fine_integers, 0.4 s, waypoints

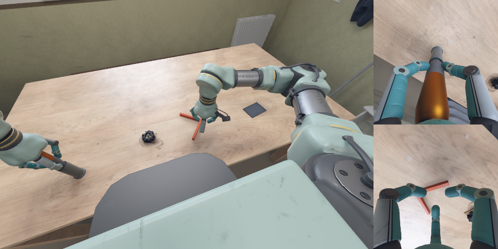R 396 -206 868, 0 0 -100, 0 100 0, 40, tips 0 -28 133, 25 14 133, -24 14 133. L 397 366 901, 0 5 -100, 93 -37 -2, 29, tips 0 21 146, 19 -12 145, -21 -11 146. Base. Camera 94 -23 1356, 54 -19 -82, -33 -94 0
39585,-20596,86822,-7,31380,73,4016,0,-2813,13272,2450,1411,13266,-2417,1380,13251,39689,36627,90061,-25634,-17389,-446,2914,0,2132,14584,1889,-1155,14508,-2141,-1140,14555,0,0,0

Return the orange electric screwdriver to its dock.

39569,-20584,86828,-6,31380,98,4015,0,-2821,13307,2463,1411,13273,-2408,1395,13264,39672,36632,90071,-25627,-17389,-459,5014,0,3601,14617,3146,-1887,14558,-3372,-1961,14613,-2,7,1
